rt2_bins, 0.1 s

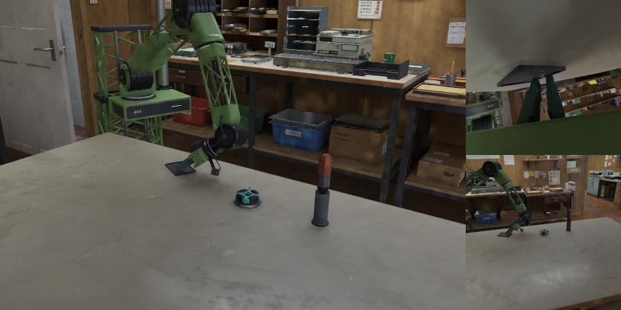R 761 -162 13, -62 -54 -57, 66 -75 -1, 12. Base. Camera 2041 -807 599, -77 53 -35, 57 82 0

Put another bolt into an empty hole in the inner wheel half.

0 128 128 128 127 128 128 225 128 128 128
